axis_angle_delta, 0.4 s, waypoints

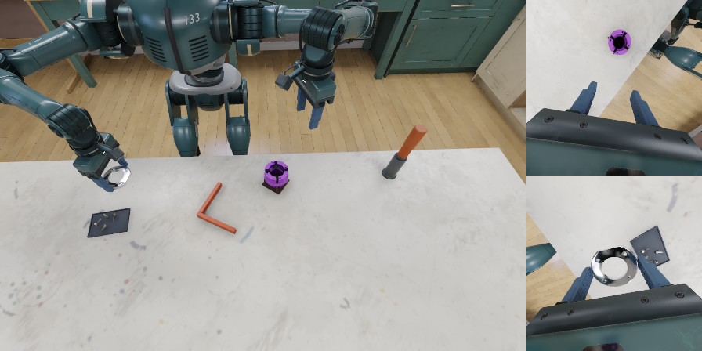R 461 -178 123, 0 0 -100, 99 -16 0, 79. L 399 361 278, -1 0 -100, -94 -34 1, 60. Base. Camera 880 245 724, -56 0 -83, 2 100 -1

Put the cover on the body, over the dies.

right position: 0.0 0.1 0.1; rotation: -0.92 -0.25 0.31 0.1; gripper: 6.9
left position: 0.0 0.0 0.0; rotation: -1.00 -0.07 -0.01 0.1
base: -0.1 5.1 0.0
